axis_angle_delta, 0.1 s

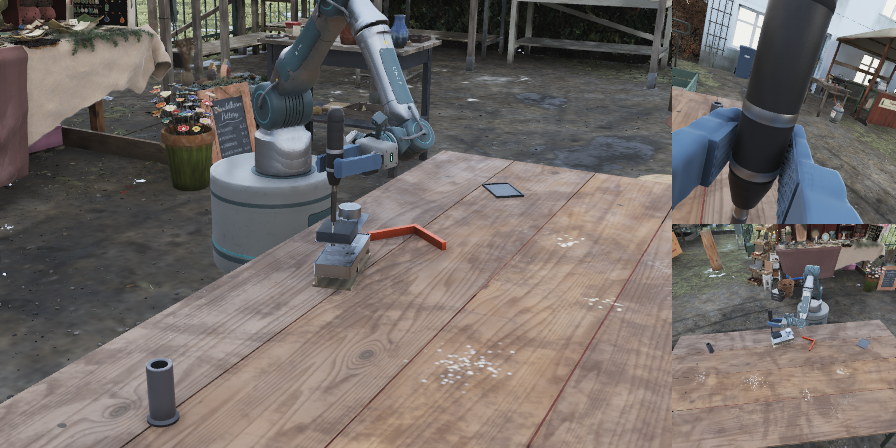R 431 -462 258, -29 -96 -2, -96 29 1, 30. Base. Camera 1213 -1797 703, -46 82 -34, 87 49 1

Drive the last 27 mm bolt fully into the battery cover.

position: 0.0 0.0 -0.4; rotation: -0.05 -1.00 0.02 0.1; gripper: 0.0
